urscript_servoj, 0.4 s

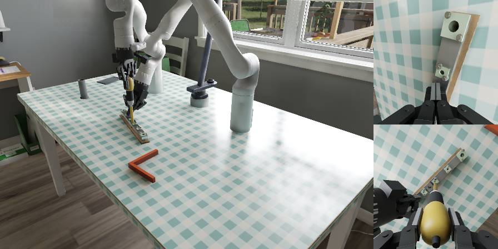R joints 23 35 -35 81 21 70 62, 428 23 981, 1 1 -100, 85 53 1, 36. L joints 84 44 29 113 28 15 -1, 396 -48 815, 50 0 -87, -87 0 -50, 0. Camera 981 1032 1339, -59 -68 -44, -76 65 -1
servoj([0.4036, 0.6139, -0.6150, 1.4080, 0.3627, 1.2181, 1.0796]) # right
rq_move(147) # right
servoj([1.4663, 0.7632, 0.5093, 1.9697, 0.4824, 0.2655, -0.0112]) # left
rq_move(255) # left

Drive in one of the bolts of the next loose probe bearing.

servoj([0.4017, 0.6212, -0.6136, 1.4189, 0.3632, 1.2046, 1.0778]) # right
rq_move(176) # right
servoj([1.4636, 0.7887, 0.5117, 1.9694, 0.4823, 0.2422, -0.0170]) # left
